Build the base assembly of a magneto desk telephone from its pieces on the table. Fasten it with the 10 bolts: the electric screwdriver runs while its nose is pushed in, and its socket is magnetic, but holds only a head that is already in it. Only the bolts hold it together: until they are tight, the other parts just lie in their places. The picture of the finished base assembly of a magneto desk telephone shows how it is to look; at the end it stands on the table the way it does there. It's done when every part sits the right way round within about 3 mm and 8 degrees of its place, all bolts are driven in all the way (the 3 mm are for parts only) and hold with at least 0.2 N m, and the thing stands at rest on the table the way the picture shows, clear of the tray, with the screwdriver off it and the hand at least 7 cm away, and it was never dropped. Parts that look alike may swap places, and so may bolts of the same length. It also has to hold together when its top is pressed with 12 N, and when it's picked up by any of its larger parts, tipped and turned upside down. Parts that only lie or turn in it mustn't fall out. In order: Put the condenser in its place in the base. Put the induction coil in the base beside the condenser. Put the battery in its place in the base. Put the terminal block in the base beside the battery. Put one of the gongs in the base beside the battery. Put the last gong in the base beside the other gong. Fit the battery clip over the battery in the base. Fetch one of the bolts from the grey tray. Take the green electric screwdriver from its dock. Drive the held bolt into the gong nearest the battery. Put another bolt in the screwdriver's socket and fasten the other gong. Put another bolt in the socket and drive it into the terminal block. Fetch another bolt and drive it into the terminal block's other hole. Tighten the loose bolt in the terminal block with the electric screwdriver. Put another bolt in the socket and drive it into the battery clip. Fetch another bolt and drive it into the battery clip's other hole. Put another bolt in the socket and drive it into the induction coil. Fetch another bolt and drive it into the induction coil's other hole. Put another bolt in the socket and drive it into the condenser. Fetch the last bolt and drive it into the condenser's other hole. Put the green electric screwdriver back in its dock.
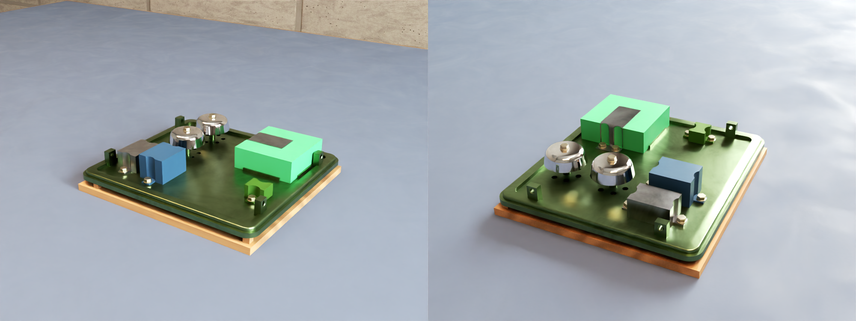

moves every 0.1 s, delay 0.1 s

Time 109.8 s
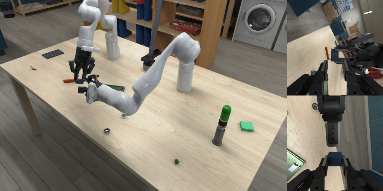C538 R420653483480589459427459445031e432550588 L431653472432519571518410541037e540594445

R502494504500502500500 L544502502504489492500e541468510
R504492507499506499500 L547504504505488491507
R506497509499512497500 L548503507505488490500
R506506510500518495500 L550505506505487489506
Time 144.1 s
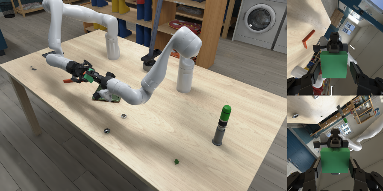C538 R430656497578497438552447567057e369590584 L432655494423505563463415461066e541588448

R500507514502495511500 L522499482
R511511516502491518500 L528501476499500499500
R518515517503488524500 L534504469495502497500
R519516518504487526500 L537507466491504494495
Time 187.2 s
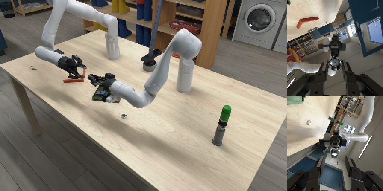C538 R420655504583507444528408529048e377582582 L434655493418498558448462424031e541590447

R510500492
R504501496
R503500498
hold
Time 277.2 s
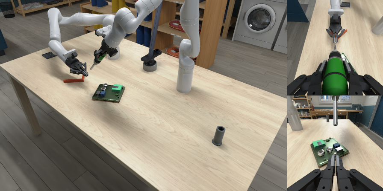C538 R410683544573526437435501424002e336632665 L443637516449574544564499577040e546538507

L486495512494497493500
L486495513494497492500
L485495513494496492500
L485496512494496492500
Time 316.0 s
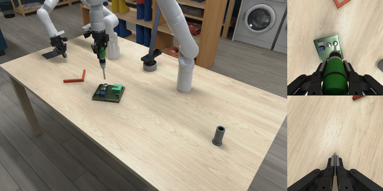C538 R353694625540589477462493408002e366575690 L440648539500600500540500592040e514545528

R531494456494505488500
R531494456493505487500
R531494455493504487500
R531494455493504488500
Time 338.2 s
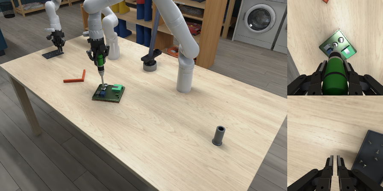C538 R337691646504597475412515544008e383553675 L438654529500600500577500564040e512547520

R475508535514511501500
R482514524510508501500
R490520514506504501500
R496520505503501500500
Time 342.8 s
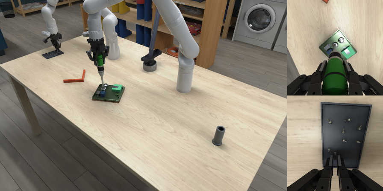C538 R324701665499600499428500570008e372558664 L438655529500600500577500564040e511547520

R501505500
R500504499 L500500500
R500503500 L500500500
R500502500 L501500501
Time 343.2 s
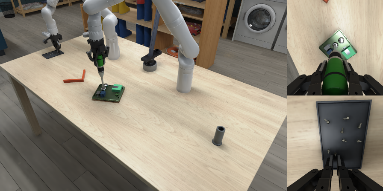C538 R325703665500600499432501573008e371559664 L438656529500600500577500564040e511548520

hold
L501499502
R500500500500500500492 L500499501
L500499500
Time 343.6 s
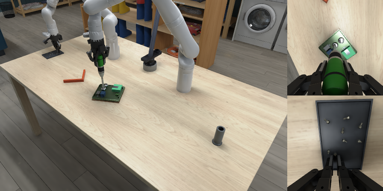C538 R325703665500600499432501573008e370559664 L438656529500600500577500564040e511548520

L499499498
L500499498
hold
L501500500
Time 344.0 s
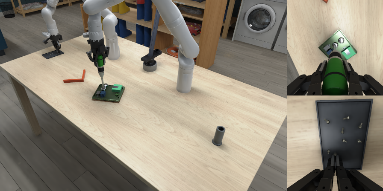C538 R325703665500600499432501573002e370559664 L438656529500600500577500564040e511548520

L500500500
hold
hold
L500499500
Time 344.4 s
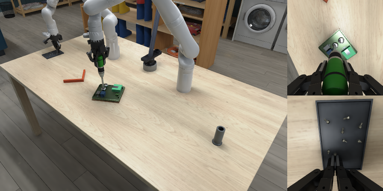C538 R325703665500600499432501573002e370559664 L438656529500600500577500564040e511548520

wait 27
L500499500
L500500500
L501500501
L501500502
hold
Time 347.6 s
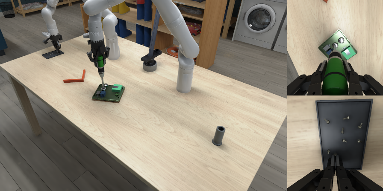C538 R325703665500600499432501573002e370559664 L438657529500600500577500564040e511548520

hold
L500499500
L500499499
hold
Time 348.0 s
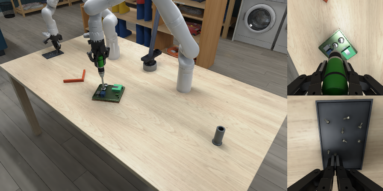C538 R325703665500600499432501573002e370559664 L438657529500600499577501564040e511548520

L499500499
hold
hold
hold
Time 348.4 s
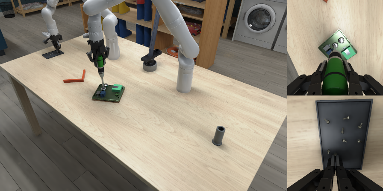C538 R325703665500600499432501573002e370559664 L438657529500600500577500564040e510548520

hold
hold
hold
hold
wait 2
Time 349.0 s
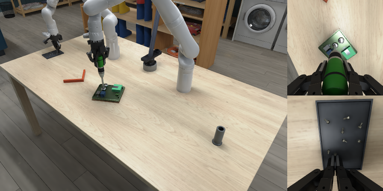C538 R325703665500600499432501573002e370559664 L438657529500600500577500564040e511548520

hold
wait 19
R500497499
R501490497 L500502500
R506485491497497501500 L500504500
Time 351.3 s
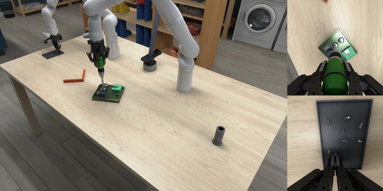C538 R325703665500600499432501573002e370559664 L438657529500600500577500564040e511548520

R515488478492493500500 L500505500
R524493467488489499500 L500505500
R528494458486486500500
R531494455484485500500
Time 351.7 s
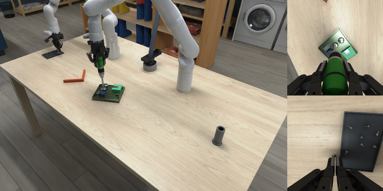C538 R331698656501599489426508566002e376555668 L438657529500600500577500564040e510548520

R532494453483485499500
R532494453483485499500
R532494453483485499500
R532494454483485499500
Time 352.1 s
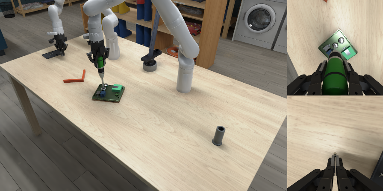C538 R345695634506594466412521542002e381555678 L438658529500600500577500564040e510548520

R533494454483485499500
R533494454483485499500
R532494454483485499500
R532494453482485499500
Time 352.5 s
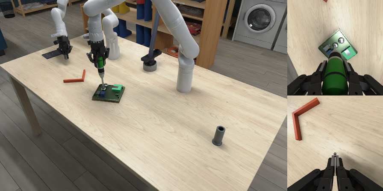C538 R359693615517584448406529516002e380561688 L438658529500600500577500564040e510548520

R533494454483485499500
R533494454483485499500
R533494453483484499500 L500504500
R534494453483484499500
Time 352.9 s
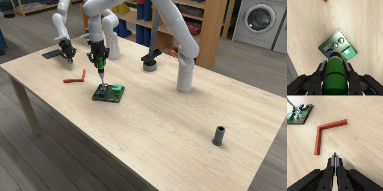C538 R372690595531569435406530488002e371574696 L438658529500600500577500564040e510548520

R534493453484485500500
R534493454484486500500
R534493455484485499500
R533494455484485499500e466551477
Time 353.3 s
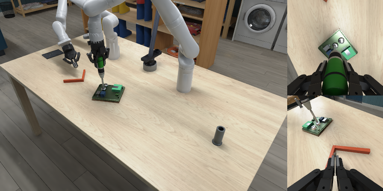C538 R387687576547553429412524460002e357593695 L438658529500600500577500564040e510548520

R532494455484485499500
R532494456484485499500 L500504500
R529495459485486500500
R527496463487488500500
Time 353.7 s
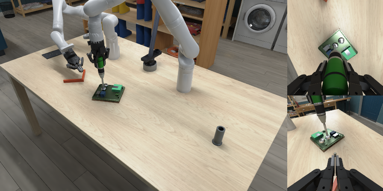C538 R400684557563536431424513437002e344615683 L438658529500600500577500564040e510548520

R521496470489491499500
R516497477492493499500
R511498485494495500500
R507499491496497500500
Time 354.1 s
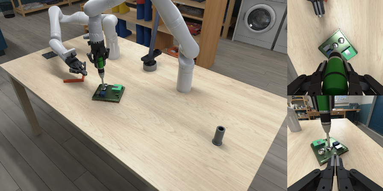C538 R408683546571527435432504427002e337630669 L438658529500600500577500564040e510548520

R502500496
hold
hold
R500500500
hold
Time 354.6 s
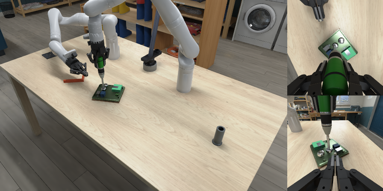C538 R410683543573524436434502425002e337633666 L438658529500600500577500564040e510548520

hold
L500502500
L500500500
L500499500
L500499500
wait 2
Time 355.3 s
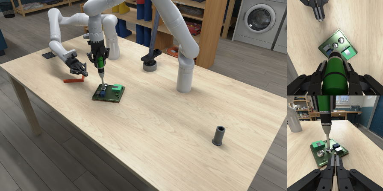C538 R410683543573524436434502425002e337633666 L438658529500600500577500564040e510548520

hold
hold
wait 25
L500499500500498500500
L500499500500496500500
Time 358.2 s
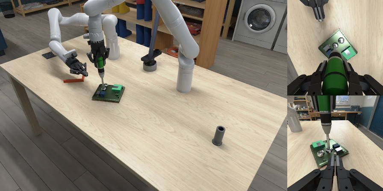C538 R410683543573525436434502425002e337633666 L438658529500600500577500564040e510548520

L500498500
hold
L500497500
L500496500500499500500
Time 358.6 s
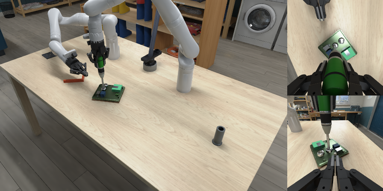C538 R410683543573525436434502425002e337633666 L438658529500600500574500567040e511548520

L500494500
L500493500
L500491500
L500491501
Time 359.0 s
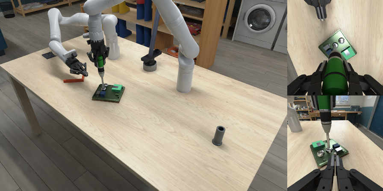C538 R410683543573525436434502425002e337633666 L438656529500600500574500567040e511547520

L500487500
L500484500
L500483500
L500484500
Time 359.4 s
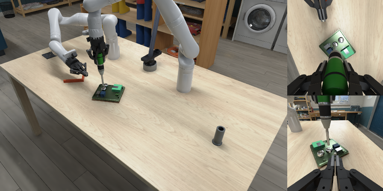C538 R410683543573525436434502425002e337633666 L438652529500600500574500567040e513547521

L500489500
hold
hold
hold
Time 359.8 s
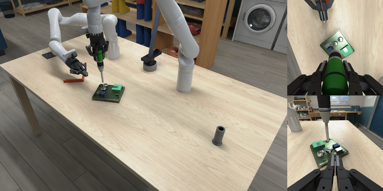C538 R410683543573525436434502425002e337633666 L438647529500600500574500567040e514546521

Le500501496
hold
hold
hold
hold
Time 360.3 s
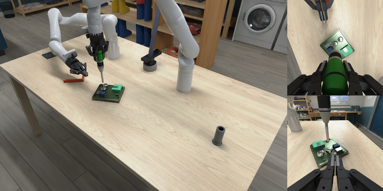C538 R410683543573525436434502425002e337633666 L438647529500600500574500567040e514546520

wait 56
L499498500
L495496502500502500500
L490493505500504500500
L484489509500505500500
L479486511500507500500
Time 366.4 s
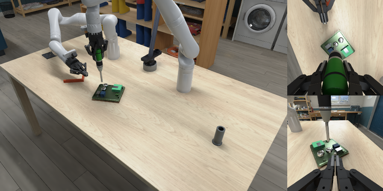C538 R410683543573525436434502425002e337633666 L436646530500600500576500565040e512547520

L474482513500508501500
L471482514500509500500
L471481514500509500500
L473484514500509500500
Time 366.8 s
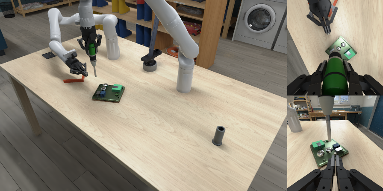C538 R410683543573525436434502425002e337633666 L426639535500600500583500556040e504552522

L475486513500507501500
L478491512500506501500
L484498508500505501500
L489505504500504500500
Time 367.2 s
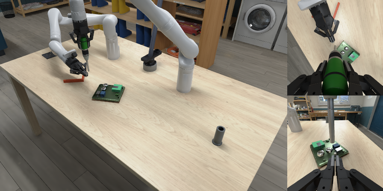C538 R410683543573525436434502425002e337633666 L416634541500600500588500547040e493560526

L494508502
L498507501
L500503500
R500499500
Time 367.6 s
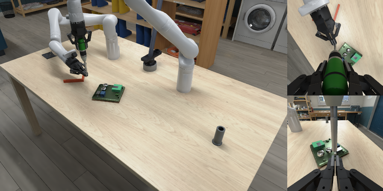C538 R410683543573525436434502425002e337633666 L412637542500600500590500544040e490563527

hold
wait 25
L500499500
L500500500
L500501500
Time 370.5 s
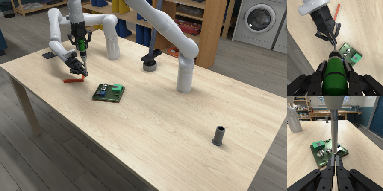C538 R410682543573525436434502425002e337633666 L413637542500600500590500544040e490563527

L500501500
L500501500
L500501500
L500501500500497501500
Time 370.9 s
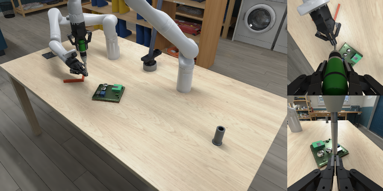C538 R410682543573525436434502425002e337633666 L413638542500600500590500544040e490563527

L500500500500494501500
L500499500500499500500
L500499500500509500500
L500499500500509500500
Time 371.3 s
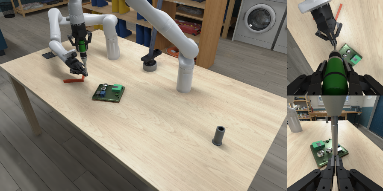C538 R410682543573524436434502425002e337633666 L413639542499600500588500547040e490562527

L500499500500500500500
L500499500500496500500
L500499501500497500500
hold
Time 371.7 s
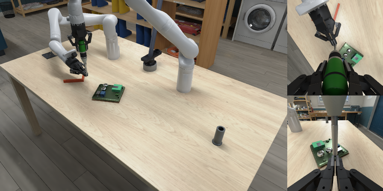C538 R410682543573525436434502425002e337633666 L413639542500600500590500543040e490563527

L500499500
hold
hold
hold
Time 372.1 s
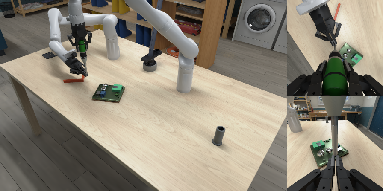C538 R410682544573525436434502425002e337633666 L413639542500600500590500544040e490563527

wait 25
R500500500500500500514
R500500500500500500503
R498500501 L500497500
R493498506 L501492500
